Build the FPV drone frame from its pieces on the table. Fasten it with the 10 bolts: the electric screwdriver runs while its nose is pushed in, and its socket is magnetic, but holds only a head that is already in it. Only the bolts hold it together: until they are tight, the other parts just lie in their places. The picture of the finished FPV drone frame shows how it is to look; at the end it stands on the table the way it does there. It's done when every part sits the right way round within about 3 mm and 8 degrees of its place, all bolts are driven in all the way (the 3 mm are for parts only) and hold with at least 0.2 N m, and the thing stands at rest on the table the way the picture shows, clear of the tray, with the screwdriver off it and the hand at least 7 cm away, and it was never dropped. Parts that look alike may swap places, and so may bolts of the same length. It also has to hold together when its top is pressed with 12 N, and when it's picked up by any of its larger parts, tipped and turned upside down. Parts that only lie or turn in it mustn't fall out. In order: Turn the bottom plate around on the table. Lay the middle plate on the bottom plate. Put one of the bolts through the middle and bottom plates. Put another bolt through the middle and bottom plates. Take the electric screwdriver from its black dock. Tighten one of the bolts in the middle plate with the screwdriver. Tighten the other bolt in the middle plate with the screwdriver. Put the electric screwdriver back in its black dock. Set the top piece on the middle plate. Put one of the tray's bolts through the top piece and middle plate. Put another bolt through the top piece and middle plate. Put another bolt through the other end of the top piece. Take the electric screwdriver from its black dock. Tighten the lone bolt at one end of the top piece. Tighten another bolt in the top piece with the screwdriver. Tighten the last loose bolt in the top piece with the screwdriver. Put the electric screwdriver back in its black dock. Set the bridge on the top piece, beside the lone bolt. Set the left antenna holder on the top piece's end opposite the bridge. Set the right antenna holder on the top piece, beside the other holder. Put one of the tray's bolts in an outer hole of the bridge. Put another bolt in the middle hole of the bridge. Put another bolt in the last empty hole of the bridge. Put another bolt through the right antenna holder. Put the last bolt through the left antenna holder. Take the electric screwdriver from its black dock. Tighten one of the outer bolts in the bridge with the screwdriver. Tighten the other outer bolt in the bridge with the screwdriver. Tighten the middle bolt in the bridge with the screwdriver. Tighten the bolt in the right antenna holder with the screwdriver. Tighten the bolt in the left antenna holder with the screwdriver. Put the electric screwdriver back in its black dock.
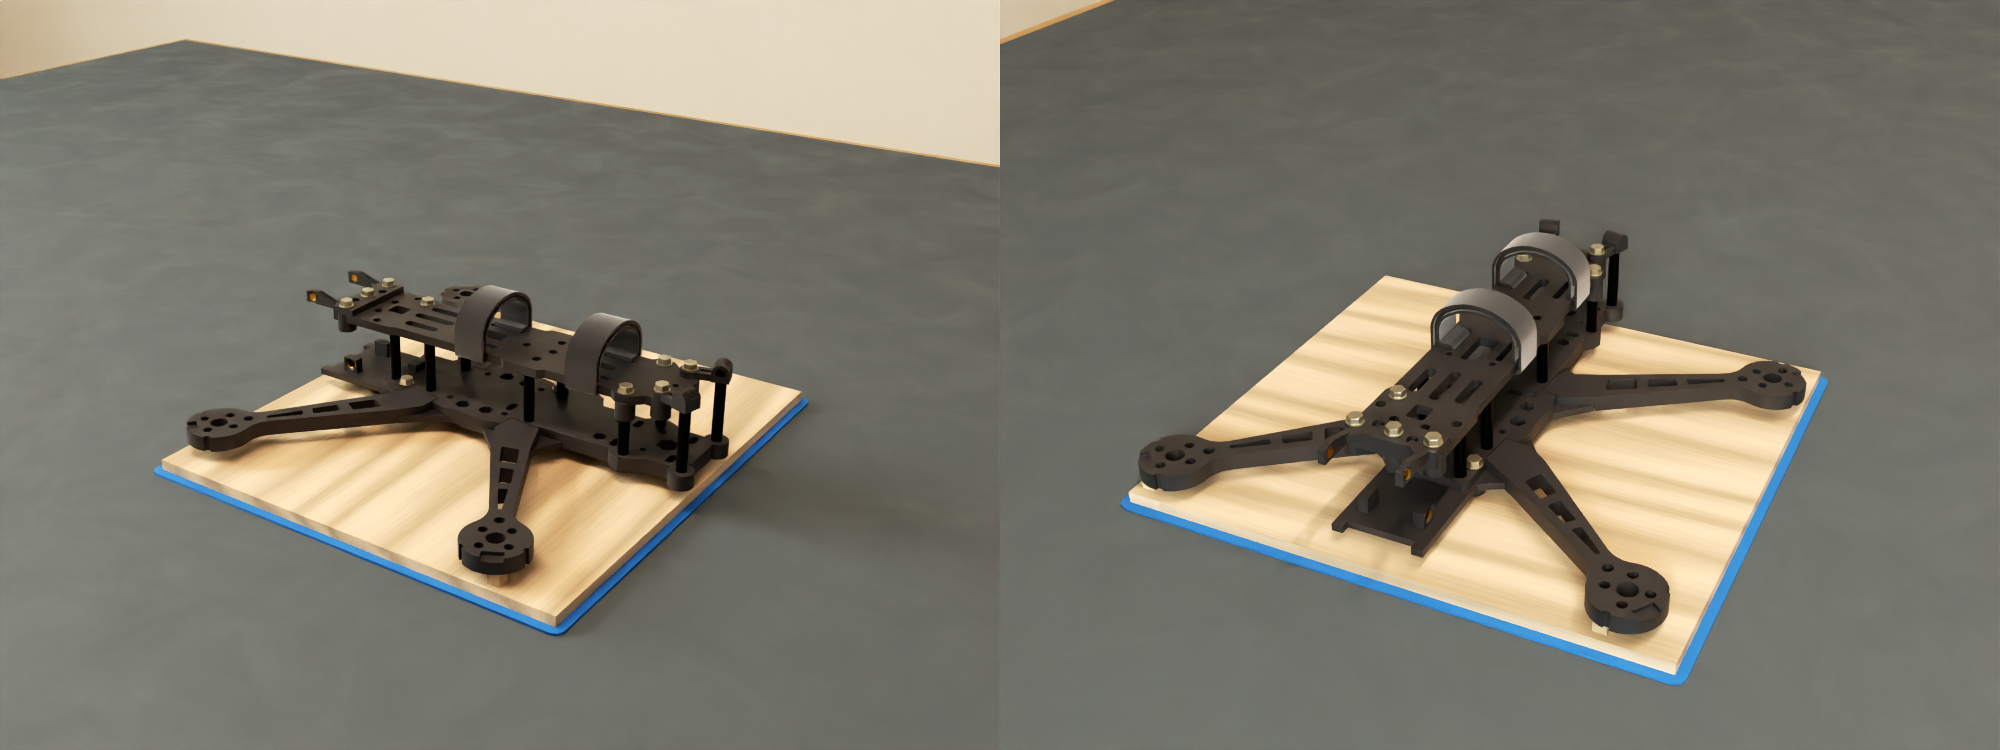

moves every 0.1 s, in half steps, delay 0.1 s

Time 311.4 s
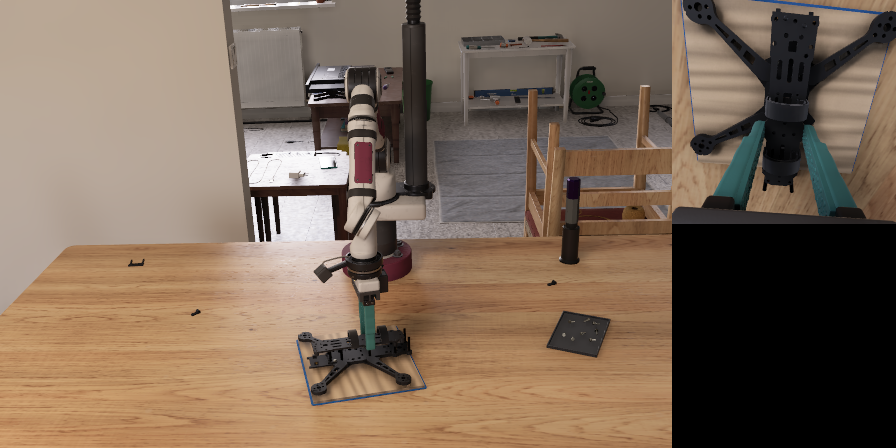C523 R502698573500600500482500598040

hold
hold
R500502500500500500500
R500502500500500500515
R500502500500500500509
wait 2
R500498500
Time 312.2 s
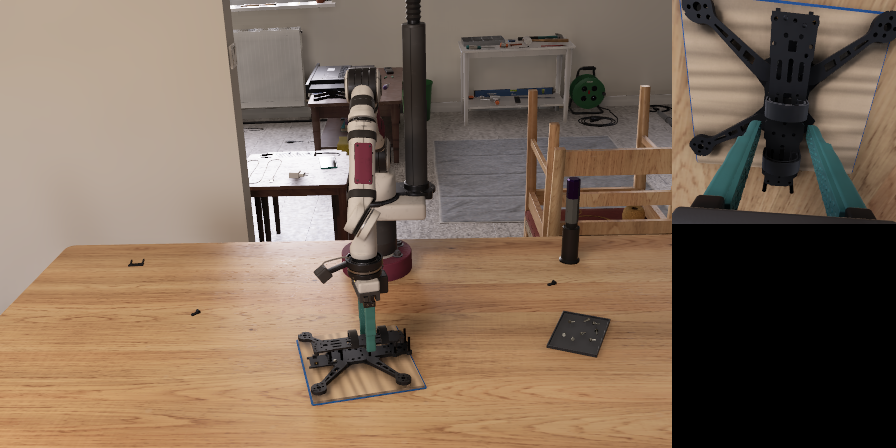C523 R502699573500600500482500598049

R500492500
R500482500
R500470500
R500462500
